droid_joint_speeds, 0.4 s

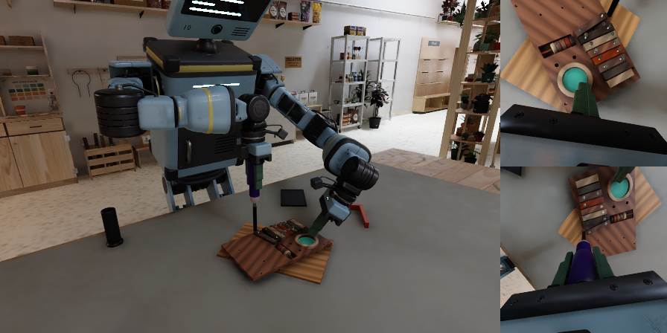R joints 105 21 -92 108 -95 88 2, 409 -37 182, -1 0 -100, 100 -7 -1, 34. L joints 79 12 -63 50 86 -89 -100, 533 73 44, -34 -41 -85, -77 64 0, 0. Torso joints 456. Base. Camera 1022 -445 472, -80 51 -31, 55 83 -3

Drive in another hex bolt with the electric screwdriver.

[0.00, 0.00, 0.00, 0.00, 0.00, 0.00, 0.00, 0.82, 0.00, 0.00, 0.00, 0.00, 0.00, 0.00, 0.00, 1.00, 0.000, 0.000, 0.000, 0.000]
